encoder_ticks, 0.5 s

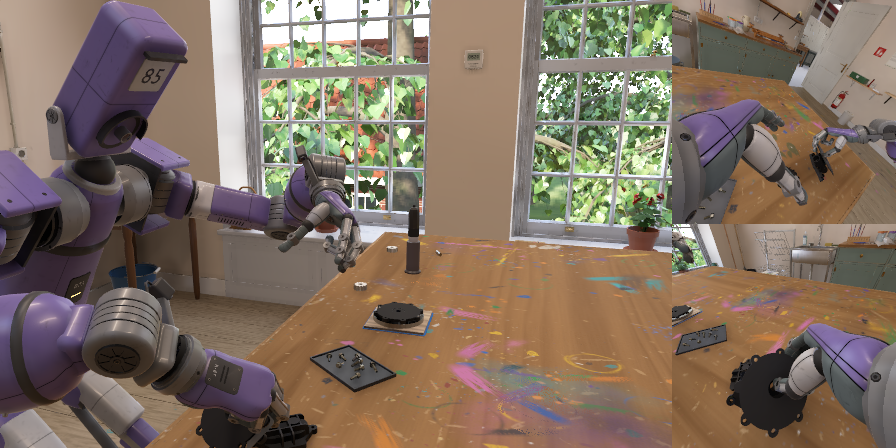R joints 85 66 -46 96 99 -60 17, 550 -244 867, -19 52 -84, 97 24 -7, 16, tips 17 34 123, 24 66 125, 7 64 124, -11 43 56. L joints 99 38 -46 104 87 -62 57, 546 -4 1012, -27 -77 -58, -95 30 6, 96, tips 15 12 123, 23 -106 124, 6 -106 125, -10 -40 66. Torso joints 305. Base. Camera 853 -791 1256, -31 92 -22, 95 32 -1
3015,2797,1524,3140,3174,1367,2241,16,17,34,123,24,66,125,7,64,124,-11,43,56,3174,2483,1528,3226,3040,1344,2701,96,15,12,123,23,-106,124,6,-106,125,-10,-40,66,305,0,0,2048

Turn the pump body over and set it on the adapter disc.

2943,2803,1558,3176,3257,1486,2390,1,19,51,117,23,59,123,5,58,122,-11,43,56,3017,2462,1612,3141,3190,1452,2492,96,15,12,123,23,-106,124,6,-106,125,-10,-40,67,305,0,0,2048
